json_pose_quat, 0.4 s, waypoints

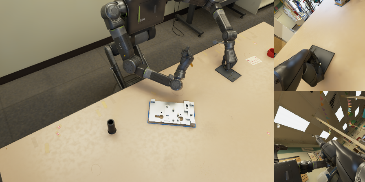R 375 41 257, -87 28 40, 48 64 60, 0, tips 67 94 79, 21 39 77, 5 35 73, -11 30 69, -28 40 74. L 488 382 -1, 0 0 -100, -90 43 0, 5, tips 18 -32 107, 18 -61 108, 6 -44 74, -10 -41 66, -22 -39 60. Base. Camera 1072 -720 1057, -54 35 -77, 54 84 0
{"right": {"position": [0.375, 0.041, 0.257], "rotation": [0.730, 0.109, -0.536, -0.410], "gripper": 0.000, "thumb": [0.067, 0.094, 0.079], "index": [0.021, 0.039, 0.077], "middle": [0.005, 0.035, 0.073], "ring": [-0.011, 0.030, 0.069], "little": [-0.028, 0.040, 0.074]}, "left": {"position": [0.488, 0.382, -0.001], "rotation": [0.000, -0.535, 0.845, 0.000], "gripper": 0.005, "thumb": [0.018, -0.032, 0.107], "index": [0.018, -0.061, 0.108], "middle": [0.006, -0.044, 0.074], "ring": [-0.010, -0.041, 0.066], "little": [-0.022, -0.039, 0.060]}, "base": [0.000, 0.000, 0.000]}

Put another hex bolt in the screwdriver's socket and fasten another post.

{"right": {"position": [0.374, 0.041, 0.258], "rotation": [0.728, 0.110, -0.538, -0.410], "thumb": [0.064, 0.096, 0.080], "index": [0.021, 0.040, 0.072], "middle": [0.005, 0.036, 0.068], "ring": [-0.011, 0.032, 0.064], "little": [-0.028, 0.040, 0.072]}, "left": {"position": [0.487, 0.382, -0.002], "gripper": 0.000, "thumb": [0.017, -0.038, 0.106], "index": [0.018, -0.057, 0.108], "ring": [-0.010, -0.041, 0.065]}}
